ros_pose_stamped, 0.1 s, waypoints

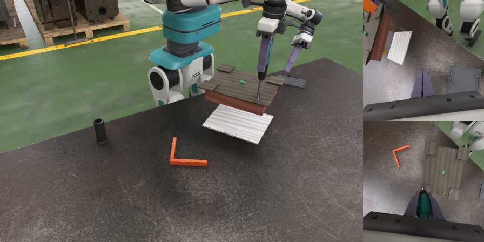R 580 -248 324, -3 0 -100, -24 97 0, 27. L 477 182 114, -1 -59 -81, -59 66 -47, 2. Base. Camera 1045 -1125 802, -56 58 -59, 72 69 0
right_pose: {position: {x: 0.5801, y: -0.2483, z: 0.3245}, orientation: {x: 0.121, y: -0.993, z: -0.001, w: 0.013}}
right_gripper: {position: 0.0269}
left_pose: {position: {x: 0.4768, y: 0.1816, z: 0.1137}, orientation: {x: 0.293, y: -0.904, z: 0.294, w: 0.101}}
left_gripper: {position: 0.0016}
base: {forward: 0.0000, left: 0.0000, turn_left: 0.000}

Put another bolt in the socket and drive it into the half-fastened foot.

right_pose: {position: {x: 0.5798, y: -0.2484, z: 0.3235}, orientation: {x: 0.122, y: -0.992, z: -0.001, w: 0.013}}
right_gripper: {position: 0.0000}
left_pose: {position: {x: 0.4709, y: 0.1290, z: 0.1438}, orientation: {x: 0.398, y: -0.812, z: 0.381, w: 0.192}}
left_gripper: {position: 0.0000}
base: {forward: 0.0000, left: -0.0001, turn_left: 0.000}
